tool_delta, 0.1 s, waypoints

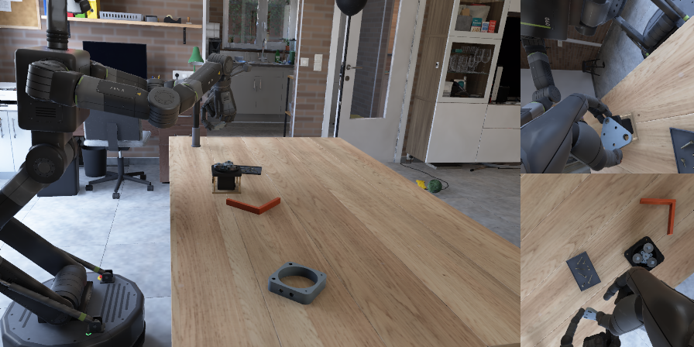R -114 293 1608, -18 61 78, 38 77 -51, 11, tips 15 29 125, 15 66 125, 6 43 74, -10 40 66, -22 39 59. L -152 343 1662, 46 77 -44, 77 -9 63, 53, tips 15 -12 124, 24 -81 125, 6 -78 125, -10 -43 56, -22 -42 51. Base. Camera 536, 2 31 95, 100 -5 0

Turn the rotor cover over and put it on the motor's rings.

R501500501499500499501t500500500i500500500m500500500r500500500l501500500 L500500500500500500486t501491499i499505500m500505499r500500500l500500500 B500500500
